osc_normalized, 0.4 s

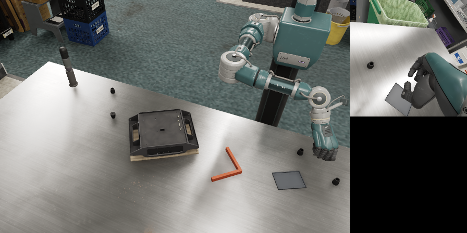R 521 198 155, 0 0 -100, 80 60 0, 4, tips 18 33 106, 18 60 108, 7 44 74, -9 40 66, -21 39 60. Base. Camera 1332 -39 1010, -65 -27 -71, -39 92 1

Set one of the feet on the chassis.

[-0.019, 0.413, -0.113, -0.011, -0.007, 0.431, 0.92, 0.000, 0.000, 0.000, 0.000, 0.000, 0.000, 0.000, 0.000, 0.000, 0.000, 0.000, 0.000, 0.000, 0.000, 0.000, 0.000, 0.000, 0.000]
